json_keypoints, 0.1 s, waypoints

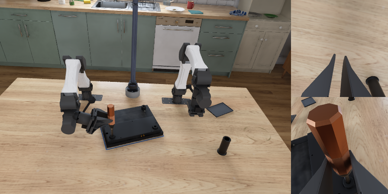R 446 -86 170, -10 92 -38, 99 11 0, 31. L 332 329 125, 0 0 -100, 0 100 0, 14. Camera 1206 47 850, -81 3 -58, 0 100 5
{"right": {"points": [458.0, -196.1, 215.3, 420.7, -88.4, 169.9, 471.8, -82.9, 170.1]}, "left": {"points": [331.7, 329.2, 245.2, 331.8, 346.6, 125.2, 331.9, 312.1, 125.2]}}

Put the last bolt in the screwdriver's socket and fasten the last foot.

{"right": {"points": [457.7, -195.6, 217.2, 425.5, -87.7, 170.9, 466.8, -83.4, 171.0]}, "left": {"points": [331.1, 329.5, 244.3, 330.9, 346.7, 124.3, 331.1, 312.5, 124.3]}}
